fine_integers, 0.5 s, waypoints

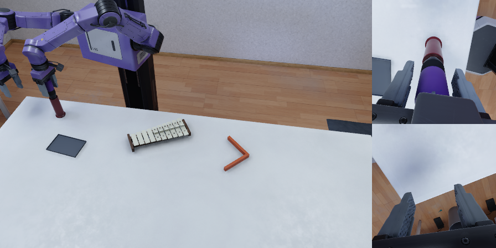R 520 -239 162, 0 0 -100, 100 0 0, 60. L 451 -89 162, 0 -3 -100, -100 -9 0, 60. Base. Camera 1191 920 1040, -64 -28 -72, -40 92 -1
52050,-23949,16155,-22228,-22191,-2,6014,45146,-8929,16154,23041,-21055,361,5999,0,0,0

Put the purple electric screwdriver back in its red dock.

52074,-23956,16158,-22230,-22187,3,6014,45201,-8920,18947,23041,-21052,363,5999,0,0,-5
